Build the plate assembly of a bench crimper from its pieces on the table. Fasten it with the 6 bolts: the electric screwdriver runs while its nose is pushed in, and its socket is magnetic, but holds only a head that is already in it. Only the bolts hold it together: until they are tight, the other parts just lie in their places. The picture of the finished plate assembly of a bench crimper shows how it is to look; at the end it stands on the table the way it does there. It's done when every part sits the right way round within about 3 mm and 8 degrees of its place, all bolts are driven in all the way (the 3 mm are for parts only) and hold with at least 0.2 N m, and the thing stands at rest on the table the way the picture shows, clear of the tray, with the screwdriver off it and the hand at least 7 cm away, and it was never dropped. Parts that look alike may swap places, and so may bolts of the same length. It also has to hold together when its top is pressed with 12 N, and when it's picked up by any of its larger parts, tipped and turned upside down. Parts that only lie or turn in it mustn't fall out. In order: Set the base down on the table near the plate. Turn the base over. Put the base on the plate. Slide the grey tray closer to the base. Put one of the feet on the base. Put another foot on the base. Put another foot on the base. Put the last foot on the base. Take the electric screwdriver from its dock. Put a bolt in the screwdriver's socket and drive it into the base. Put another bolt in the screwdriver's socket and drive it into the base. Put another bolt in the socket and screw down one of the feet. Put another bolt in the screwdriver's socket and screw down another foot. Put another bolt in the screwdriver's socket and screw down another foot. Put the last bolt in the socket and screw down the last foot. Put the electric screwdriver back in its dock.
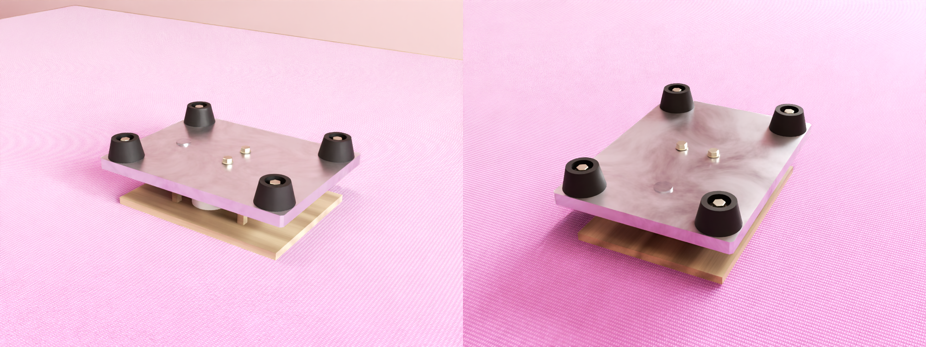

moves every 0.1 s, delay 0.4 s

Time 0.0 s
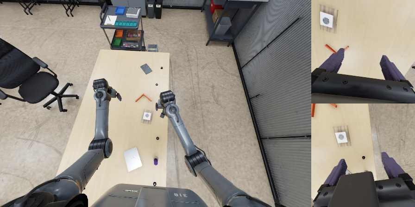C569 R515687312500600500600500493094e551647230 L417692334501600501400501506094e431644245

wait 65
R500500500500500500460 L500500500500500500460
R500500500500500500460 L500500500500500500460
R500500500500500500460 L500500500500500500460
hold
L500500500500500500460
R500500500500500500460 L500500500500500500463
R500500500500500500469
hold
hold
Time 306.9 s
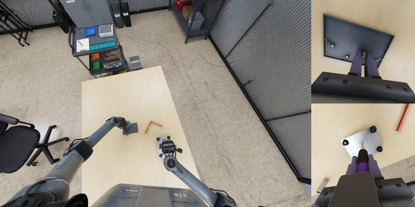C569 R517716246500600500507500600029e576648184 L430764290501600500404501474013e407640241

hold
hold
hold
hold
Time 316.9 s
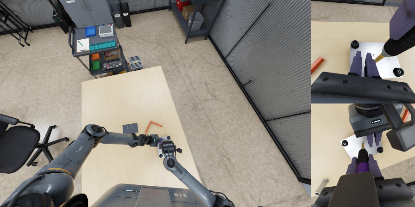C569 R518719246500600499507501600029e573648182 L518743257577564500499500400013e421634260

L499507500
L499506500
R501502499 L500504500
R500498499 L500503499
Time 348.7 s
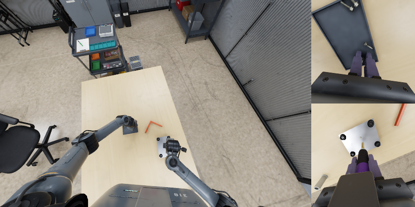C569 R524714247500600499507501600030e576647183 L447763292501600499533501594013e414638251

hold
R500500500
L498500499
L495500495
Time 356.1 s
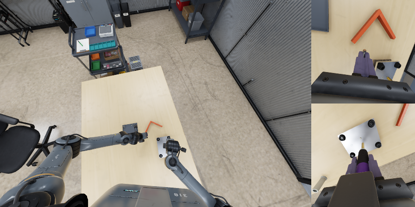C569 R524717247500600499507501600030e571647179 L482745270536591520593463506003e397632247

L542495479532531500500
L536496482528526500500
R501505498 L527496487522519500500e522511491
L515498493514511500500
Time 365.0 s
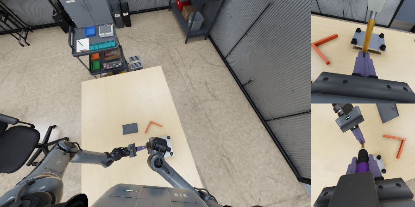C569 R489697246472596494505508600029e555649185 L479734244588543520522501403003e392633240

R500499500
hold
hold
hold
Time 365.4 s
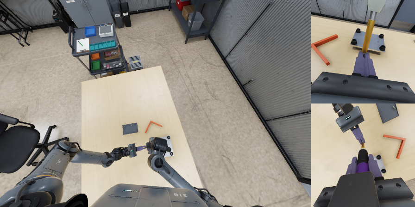C569 R489696246472596494505508600029e556649186 L479734244588543521522501403003e392633240

hold
hold
hold
hold
hold
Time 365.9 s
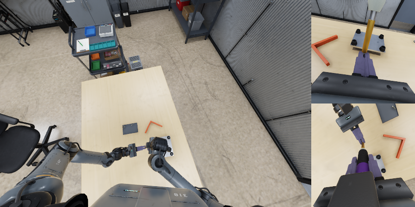C569 R489696246472596494505508600029e556650186 L479734244588542521522501403003e392633240

hold
hold
hold
hold
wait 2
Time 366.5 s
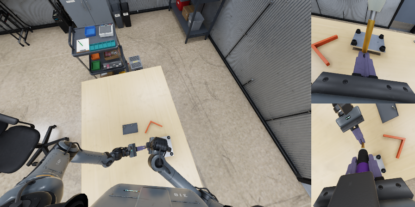C569 R489696246472596494505508600029e556649186 L479734244588542521522501403003e392633240

hold
hold
hold
hold
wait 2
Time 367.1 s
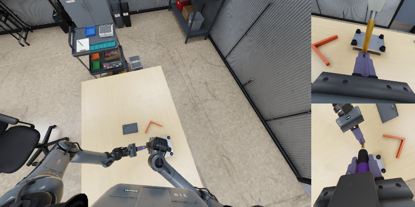C569 R489696246472596494506508600029e556649186 L479734244588542521522501403003e392633240

hold
hold
hold
hold
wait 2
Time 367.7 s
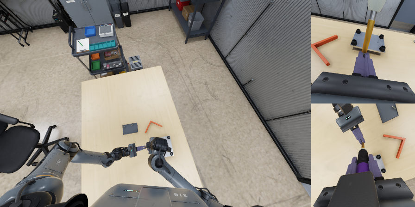C569 R489696246472596494505508600029e556649186 L479734244588542521522501403003e392633240

hold
hold
hold
hold
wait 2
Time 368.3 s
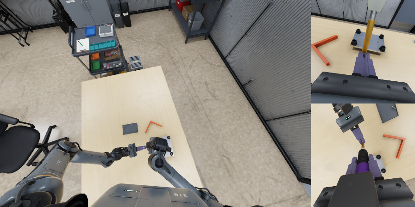C569 R489696246472596494506508600029e556649186 L479734244588542521522501403003e392633240

hold
hold
hold
hold
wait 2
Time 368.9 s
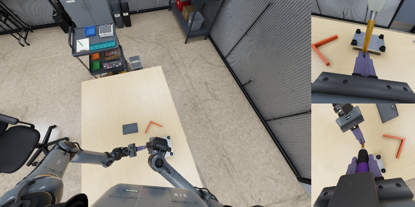C569 R489696246472596494506508600029e556649186 L479734244588542521522501403003e392633240

L500499500500501499515
hold
hold
hold
hold
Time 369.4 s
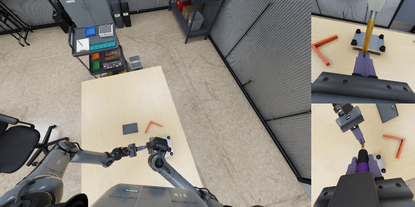C569 R489696246472596494506508600029e556649186 L479734244588542521522501403003e392633240

hold
hold
hold
hold
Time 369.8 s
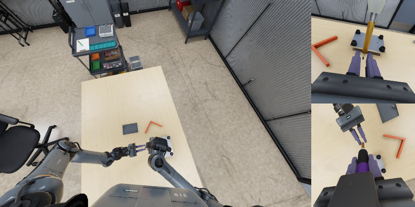C569 R489696246472596493505509599029e556649186 L480733245589541520522501402018e393633240

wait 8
R503500499499502499500 L494498499
R507500497499504498500 L483493497499499500492
R511501496499505498500 L476494501491495502500e478485497
R514502496499506497500 L475498509479490504500
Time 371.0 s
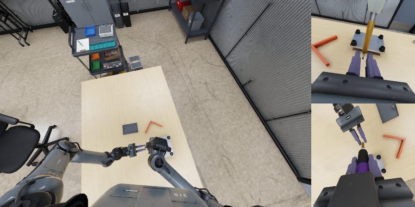C569 R489696246472596494505508599029e556649186 L479733244589541520522501402018e393633240

R518503495498508496500 L477502517470484505500
R521503494498509496500e522500505 L480505523465480507500
R522503493499509496500 L481507524464477508500
R522502493499509496500e523497499 L479508525464474509500
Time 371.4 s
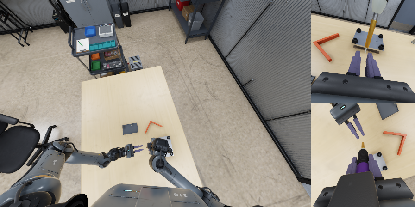C569 R492697245474596494511509599029e560650187 L473732244587544520525495403018e387629239

R522503493499510495500 L478509525465471509500
R522503492499510495500 L478509526468469509500
R522503493499509496500e520495497 L479508526470468510500
R521503493499509496500 L479507525471467510500
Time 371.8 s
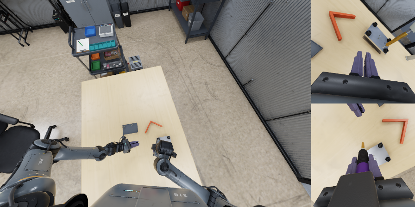C569 R501698242479598495524510597029e569649188 L464733253577561518553455428010e379621242

R521503494499510496500e519494495 L479507524473465510500
R522504495500510496500 L479507525476463511500
R522504493500509496500 L479507524478462512500
R522503493500509495500 L478506524480461512500
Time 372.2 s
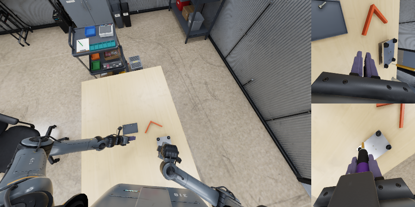C569 R510700239485599496539509592029e579648188 L454738265560579514580442488010e376616244

R521503493500510495500e518493497 L478506525482460512500
R520503494500510496500 L479506525485459513500
R517503493500508497500 L479506523488458514500
R516502495500507497500 L479506523490458514500
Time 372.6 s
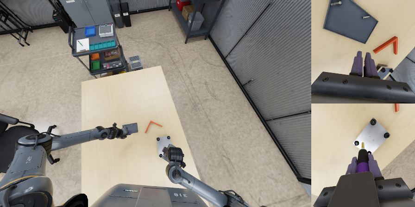C569 R520702236491600498553507585029e587645186 L444741276539592509576462553010e377615247

R513501496500506498500 L481505520493464513500
R510500498501504498500 L486503516495472510500
R505500497 L491501509498483506500
L497500504500494503500
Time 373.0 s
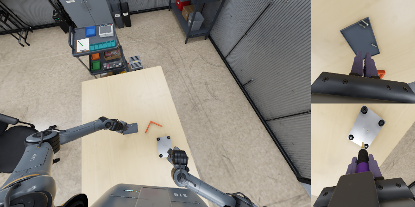C569 R528704234497600499564503576029e594642184 L433744286517598504532491594010e383619251

L499501500500499501500
R500499500
hold
L501500500500500500500
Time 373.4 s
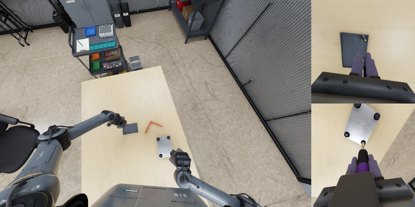C569 R533704232500600500569500572029e597640184 L427745293502600500490501600010e389622254

R500499500500501500500 L508499501500492500500e504501504
L518498504500481500500
R501499501500500500500 L527498507500472500500
L531499508500465500500
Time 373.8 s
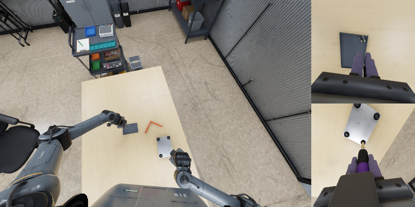C569 R533704232500600500569500572029e597640184 L426746293501600500489500599010e390623254

L528500508500468500500
L522501506500476500500
L512500504500486500500
L504500501500494500500
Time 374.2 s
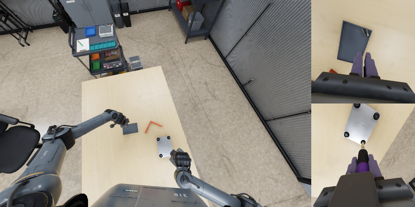C569 R533704232500600500570500572029e597640185 L433745295501600500464501593010e393625255

hold
hold
hold
hold
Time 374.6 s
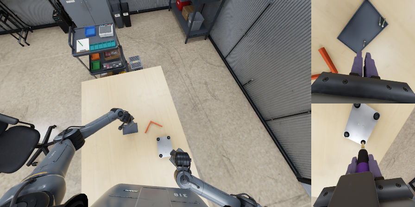C569 R533704232500600499570500572029e597640185 L443745297501600500432501573010e400630254

R500500500
hold
hold
hold
hold
